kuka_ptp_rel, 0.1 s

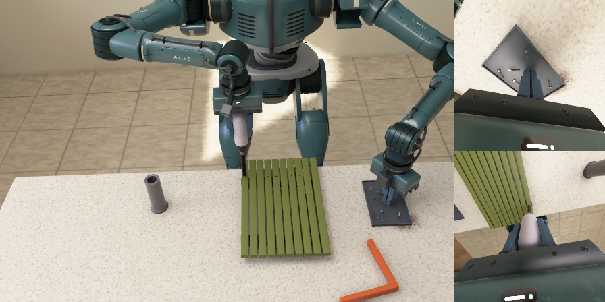R joints 102 30 -95 107 101 -88 74, 413 -81 202, 0 1 -100, 3 -100 -1, 34. L joints 59 51 -72 92 71 -85 165, 478 285 15, 0 0 -100, 81 59 0, 2. Torso joints 345. Base. Camera 1299 -4 986, -72 -9 -69, -5 100 -8

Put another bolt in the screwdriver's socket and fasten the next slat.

R: GRIP(0.4)
L: PTP_REL {A1 0.82, A2 0.40, A3 0.61, A4 0.92, A5 0.66, A6 -1.38, A7 0.28}
L: GRIP(0.0)
